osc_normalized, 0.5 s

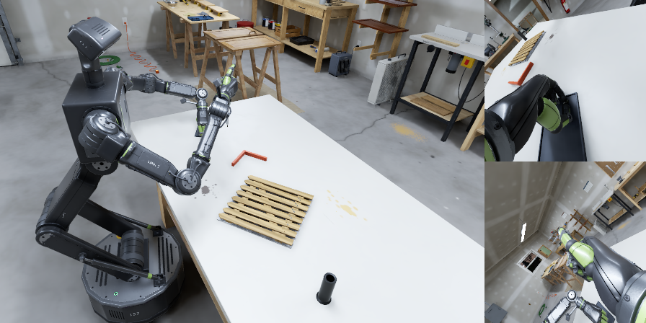R 491 110 440, -27 96 11, 96 25 15, 0, tips 66 94 79, 22 35 64, 5 32 58, -12 29 53, -27 35 68. L 426 369 1, -5 -9 -99, 1 100 -9, 0, tips 17 -36 106, 18 -58 109, 6 -44 74, -10 -41 66, -21 -40 59. Base. Camera 262 -1163 942, 21 78 -59, 97 -23 4

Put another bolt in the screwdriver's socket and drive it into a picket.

[0.000, 0.000, 0.000, 0.000, 0.000, 0.000, 1.00, 0.000, 0.000, 0.000, 0.000, 0.000, 0.000, 0.000, 0.000, 0.000, 0.000, 0.000, 0.000, 0.000, 0.000, 0.000, -0.002, 0.015, -0.005, 0.000, 0.000, 0.000, 1.00, 0.000, 0.000, 0.000, 0.002, -0.003, -0.007, 0.000, 0.000, 0.000, 0.000, 0.000, 0.000, 0.000, 0.000, 0.000, 0.000, 0.000, 0.000]
